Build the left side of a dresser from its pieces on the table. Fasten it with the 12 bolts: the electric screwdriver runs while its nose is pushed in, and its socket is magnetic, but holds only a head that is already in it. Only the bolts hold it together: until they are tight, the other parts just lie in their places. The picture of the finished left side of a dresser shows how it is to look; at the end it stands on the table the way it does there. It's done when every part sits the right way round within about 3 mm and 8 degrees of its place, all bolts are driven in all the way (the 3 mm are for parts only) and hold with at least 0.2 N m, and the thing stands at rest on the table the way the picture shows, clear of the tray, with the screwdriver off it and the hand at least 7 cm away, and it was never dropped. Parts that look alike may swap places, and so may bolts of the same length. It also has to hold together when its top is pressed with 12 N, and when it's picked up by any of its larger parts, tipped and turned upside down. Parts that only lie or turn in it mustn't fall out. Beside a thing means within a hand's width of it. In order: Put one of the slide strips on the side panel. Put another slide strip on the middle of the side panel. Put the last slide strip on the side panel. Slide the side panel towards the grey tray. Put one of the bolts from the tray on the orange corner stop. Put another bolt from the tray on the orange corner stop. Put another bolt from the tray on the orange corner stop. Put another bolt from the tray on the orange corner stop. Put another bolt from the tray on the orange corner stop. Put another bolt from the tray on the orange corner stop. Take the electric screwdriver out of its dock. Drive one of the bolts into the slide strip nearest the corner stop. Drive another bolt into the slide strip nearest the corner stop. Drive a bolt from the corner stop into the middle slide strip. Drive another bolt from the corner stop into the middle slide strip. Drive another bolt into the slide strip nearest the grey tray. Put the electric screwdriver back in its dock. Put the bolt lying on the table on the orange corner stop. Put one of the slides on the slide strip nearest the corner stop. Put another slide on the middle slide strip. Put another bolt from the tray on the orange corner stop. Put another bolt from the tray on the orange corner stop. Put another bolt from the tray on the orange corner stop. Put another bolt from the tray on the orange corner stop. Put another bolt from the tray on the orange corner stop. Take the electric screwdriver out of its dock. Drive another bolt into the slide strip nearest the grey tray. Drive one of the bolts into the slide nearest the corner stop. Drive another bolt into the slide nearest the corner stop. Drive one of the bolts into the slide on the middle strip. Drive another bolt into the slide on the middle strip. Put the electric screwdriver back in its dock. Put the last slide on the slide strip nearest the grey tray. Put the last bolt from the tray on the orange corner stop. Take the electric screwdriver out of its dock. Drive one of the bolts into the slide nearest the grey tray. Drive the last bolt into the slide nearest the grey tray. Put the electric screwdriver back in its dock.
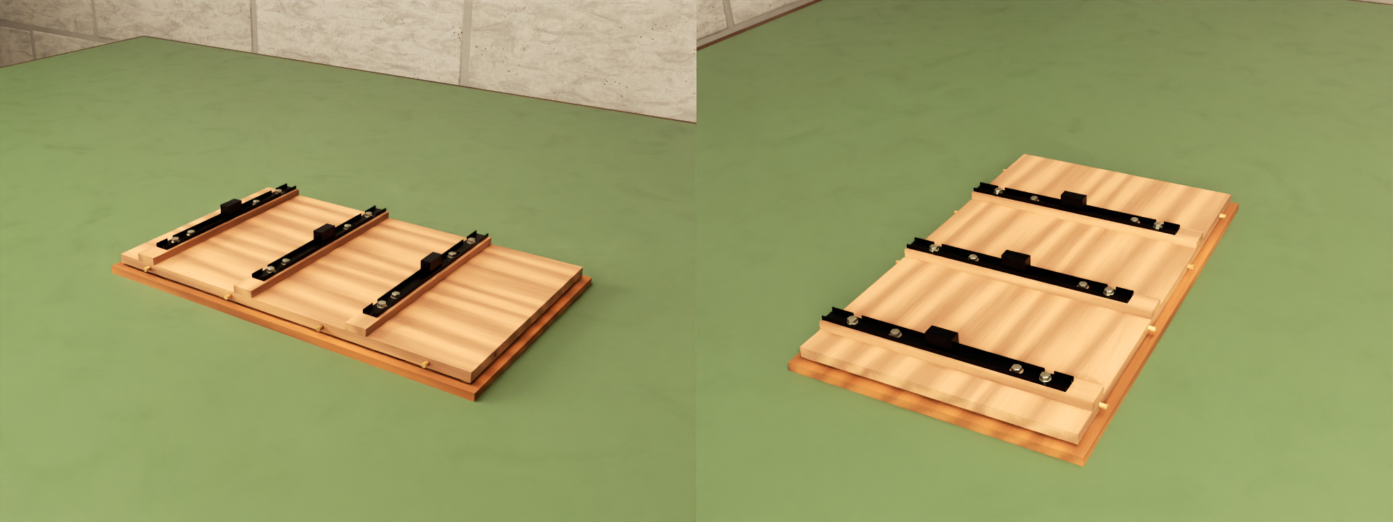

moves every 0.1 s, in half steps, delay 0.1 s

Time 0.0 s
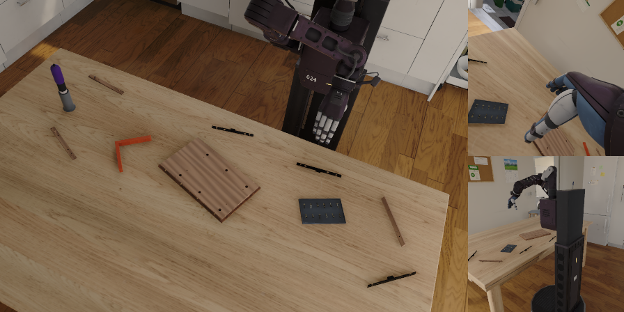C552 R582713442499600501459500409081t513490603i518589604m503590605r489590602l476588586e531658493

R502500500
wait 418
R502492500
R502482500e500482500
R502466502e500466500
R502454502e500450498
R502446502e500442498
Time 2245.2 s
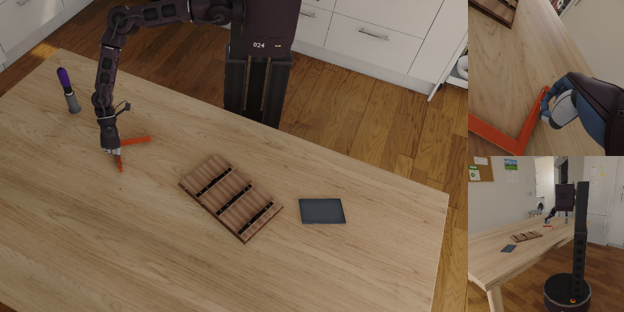C552 R416796477499600500528500404000t515534591i516544592m506537553r492536547l482535543e426702538

R502500500500500500500
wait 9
R502502500
R502506498
R504510498
R502510498
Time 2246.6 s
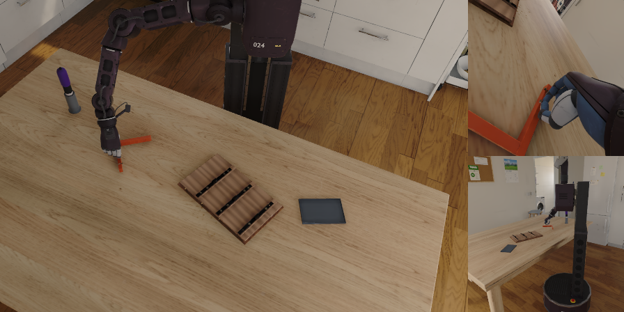C552 R416798477499600500528500404000t515534591i516544592m506537553r492536547l482535543e426704538

R502510498
R502508500
hold
hold
hold
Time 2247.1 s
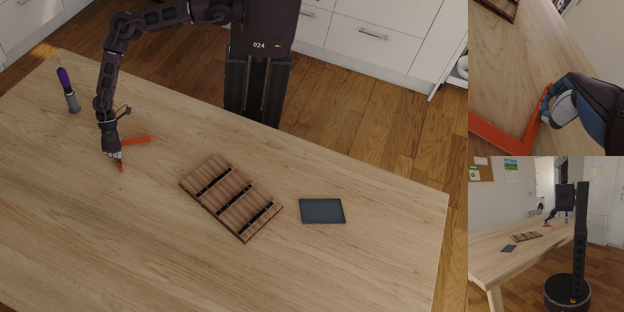C552 R416800477499600500528500404000t515534591i516544592m506537553r492536547l482535543e427707538

hold
R502500500
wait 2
Rt499502499i501495496
Rm500500501r500500501l500500501
R502500500
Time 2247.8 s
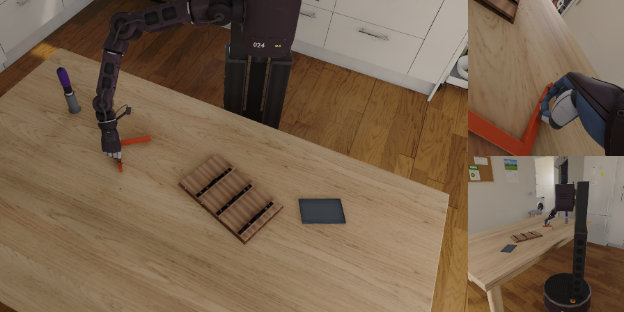C552 R416800477499600500528500404000t515534591i516544591m506537553r492536547l482535543e427707538

Rm500500502
Rt500503499l500499501
R502502500
Rr500500501
R500502500
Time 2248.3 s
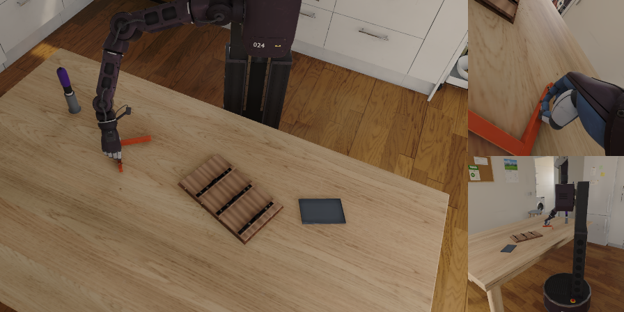C552 R416800477499600500528500404000t514534590i516544591m506537555r492536548l482534544e427707538

R498502498
R496502498
R496500498
hold
Ri501495497
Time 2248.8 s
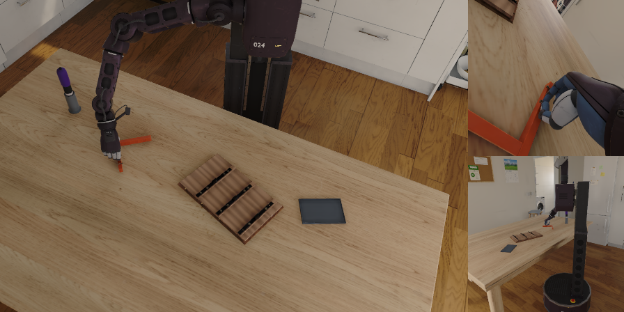C552 R415800477499600500528500404000t514534590i516544591m506537555r492536549l482534544e427707537

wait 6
Ri501496497
Rt500501500i500498499
Rt500499500i500501500
Rt500497500i500503500
Rt500496500i500504500
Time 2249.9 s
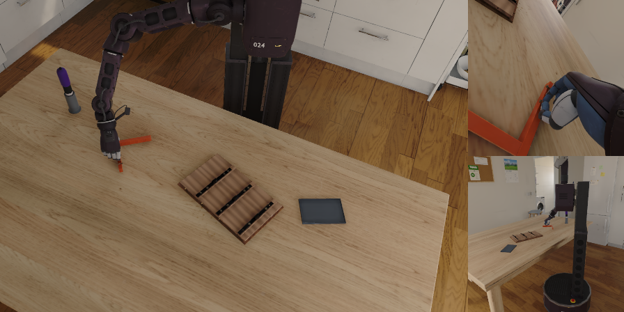C552 R415800477499600500528500404000t514534590i516544591m506537555r492536549l482534544e427707537

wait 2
Ri499502500
hold
R502500500
Ri499501501
R502494500
R502486500
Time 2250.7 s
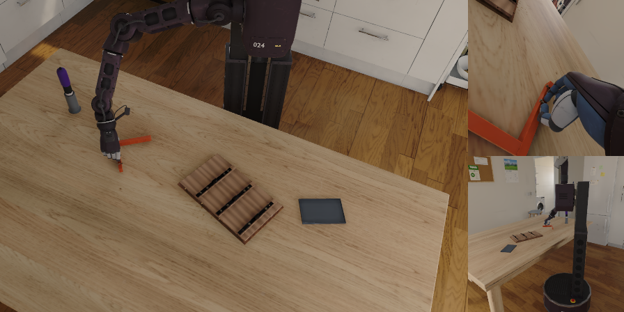C552 R415800477499600500528500404000t514530590i515549591m506537555r492536549l482534544e427708537

R496476498i500501500m500500501r500500501l500500501
R490472495m500499504r500498503
R486474495t500499500m499500505
R486480497m499500505r500500502l501498503
R490486497m500500504r500500502
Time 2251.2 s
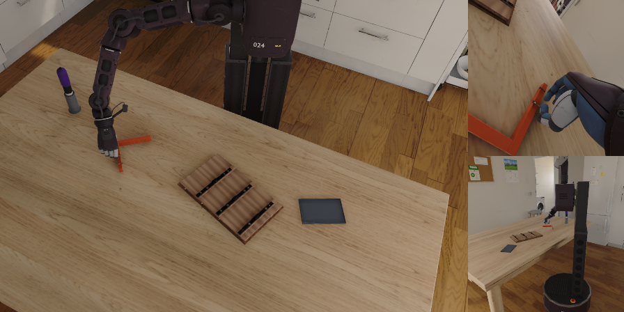C552 R413796476499600500528500404001t514530590i515550591m506536558r492534551l482534545e426703537

Rm500500502
Rm500500502l500500502
R502498500r500500502
hold
Rl500500501
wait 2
Rr500499501
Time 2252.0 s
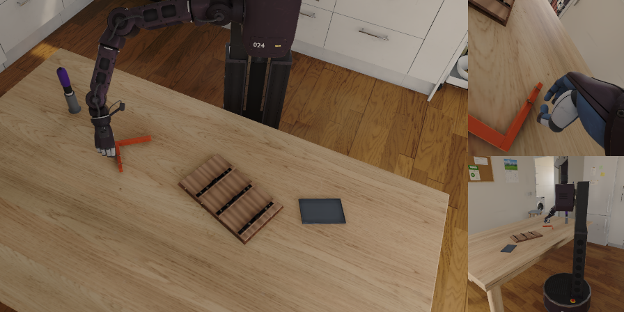C552 R411794476499600500528500404002t514529590i515550591m505537562r492534556l482532550e426702537

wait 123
R502494500
R502482500
R504464500
R504442498
R502424498
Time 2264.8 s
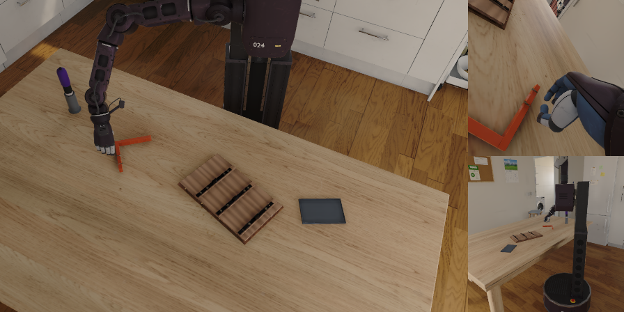C552 R412790476499600500528500404002t514529590i515550591m505537562r492533556l482532550e425699537

R500406500
R502398502e503396492
R502392502
R500390502
R500392504
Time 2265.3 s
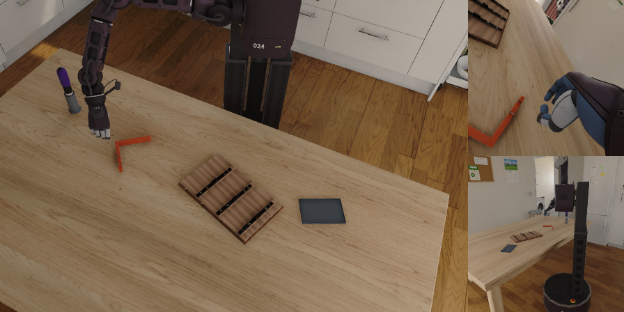C552 R411767476499600500528500404002t514529590i515550591m505537562r492533556l482532550e425676535

R502396502
R504402500
R504410498
R502422498
R502430498
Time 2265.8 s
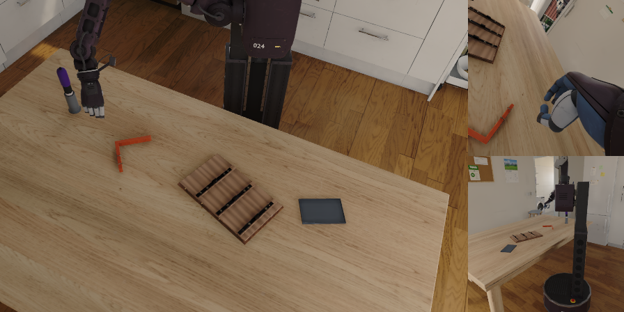C552 R411743476499600500528500404002t514529590i515550591m505537562r492533556l482532550e431655536

R502440500
R502448500
R504460500
R504470500
hold
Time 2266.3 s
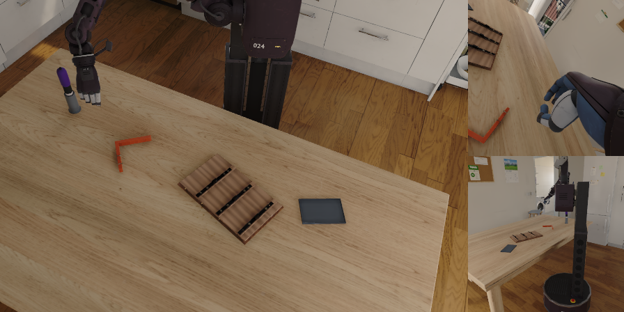C552 R412730476499600500528500404002t514529590i515550591m505537562r492533556l482532550e436645537

R502494500
hold
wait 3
B500499498
B500497490
B500494480
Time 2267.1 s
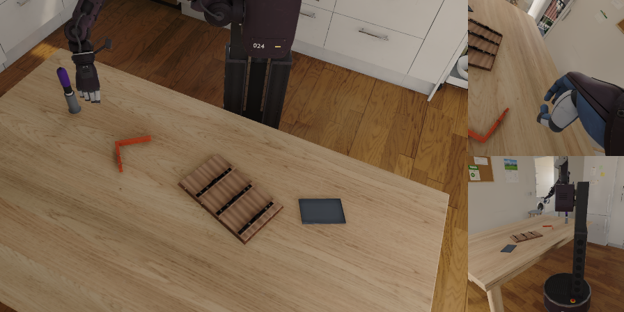C552 R411729477499600500528500404002t514529590i515550591m505537562r492533556l482532550e436644537

B500491468
B499487458
B499484448
B499482440
B499480432
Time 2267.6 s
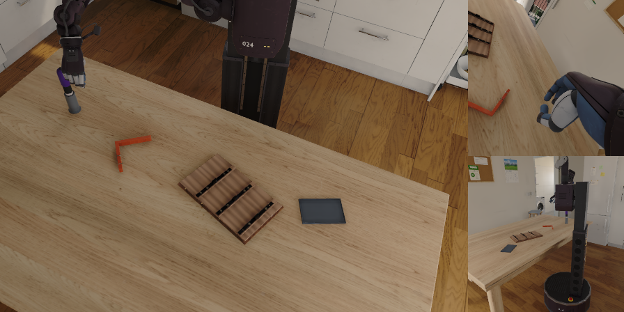C552 R395729496499600500514500401002t514529590i515550591m505537562r492533556l482532550e429644550

B499478427
B498477422
B498476419
B498475416
B498475418
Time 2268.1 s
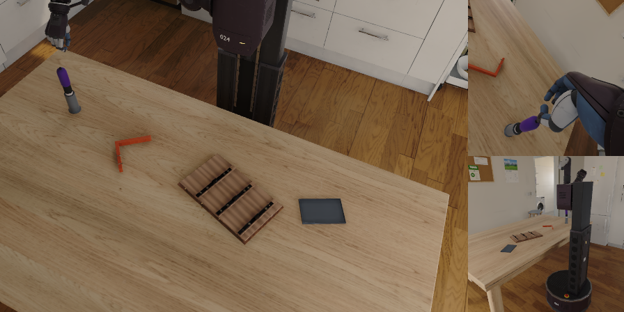C552 R371729541499600500486500401002t514529590i515550591m505537562r492533556l482532550e420644582

B498475419
B498476422
B499478427
B499480433
B499482440
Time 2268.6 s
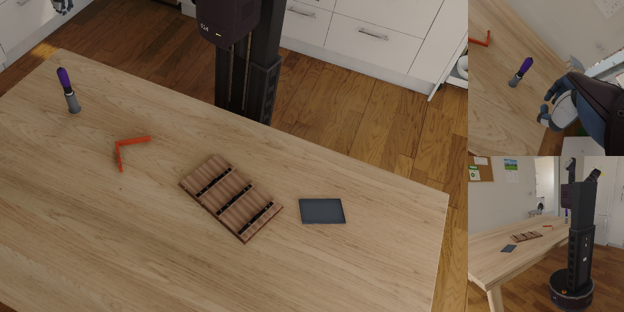C552 R361729591499600500459500409002t514529590i515550591m505537562r492533556l482532550e419644618

B499485448
B499488457
B500490468
B500493479
B500497490
